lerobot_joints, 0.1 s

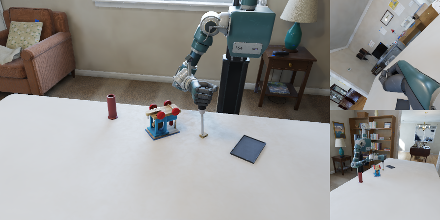R joints -3 21 6 123 70 -37 50, 511 -117 219, 35 94 1, 94 -35 4, 0, tips 34 65 102, 20 41 65, 5 39 66, -10 35 65, -22 30 63. Torso joints 634. Base. Camera 1397 -190 662, -85 -13 -51, -15 99 1
{"j1.pos": -3.5, "j2.pos": 20.9, "j3.pos": 6.4, "j4.pos": 123.5, "j5.pos": 70.1, "j6.pos": -37.3, "j7.pos": 50.3, "grip.pos": 0, "thumb_x.pos": 34.5, "thumb_y.pos": 65.1, "thumb_z.pos": 101.6, "index_x.pos": 20.4, "index_y.pos": 41.1, "index_z.pos": 65.1, "middle_x.pos": 5.5, "middle_y.pos": 39.5, "middle_z.pos": 65.9, "ring_x.pos": -9.5, "ring_y.pos": 34.8, "ring_z.pos": 65.4, "little_x.pos": -21.6, "little_y.pos": 29.9, "little_z.pos": 62.9, "t1.pos": 633.6, "forward.pos": 0.0, "left.pos": 0.0, "turn_left.pos": 0.0}

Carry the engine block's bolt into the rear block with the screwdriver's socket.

{"j1.pos": -2.5, "j2.pos": 20.7, "j3.pos": 5.4, "j4.pos": 124.1, "j5.pos": 65.9, "j6.pos": -38.8, "j7.pos": 52.6, "grip.pos": 0, "thumb_x.pos": 33.8, "thumb_y.pos": 65.6, "thumb_z.pos": 101.2, "index_x.pos": 20.5, "index_y.pos": 46.1, "index_z.pos": 56.0, "middle_x.pos": 5.4, "middle_y.pos": 45.4, "middle_z.pos": 55.0, "ring_x.pos": -10.7, "ring_y.pos": 41.9, "ring_z.pos": 45.4, "little_x.pos": -22.4, "little_y.pos": 40.0, "little_z.pos": 47.0, "t1.pos": 633.6, "forward.pos": 0.0, "left.pos": 0.0, "turn_left.pos": 0.0}
